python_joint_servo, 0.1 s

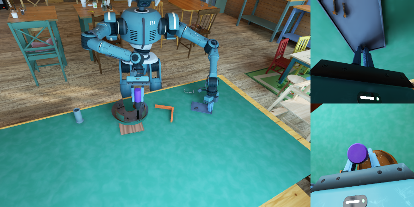R joints 95 21 -98 80 -117 71 -109, 638 -92 255, 58 -5 -82, -9 -100 0, 35. L joints 62 57 -86 75 -111 60 -124, 519 428 17, 18 11 -98, -54 84 -1, 8. Torso joints 409. Base. Camera 1368 -167 876, -73 17 -66, 18 98 6
right.servo_j([1.662, 0.375, -1.707, 1.399, -2.046, 1.236, -1.911])
right.gripper.move(0.035)
left.servo_j([1.083, 0.994, -1.498, 1.305, -1.935, 1.051, -2.156])
left.gripper.move(0.008)
torso.move(0.409)
base.move(0.000, 0.000, 0.000)

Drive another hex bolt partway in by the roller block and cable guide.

right.servo_j([1.654, 0.373, -1.710, 1.392, -2.047, 1.228, -1.911])
right.gripper.move(0.001)
left.servo_j([1.082, 0.992, -1.498, 1.303, -1.936, 1.050, -2.156])
left.gripper.move(0.000)
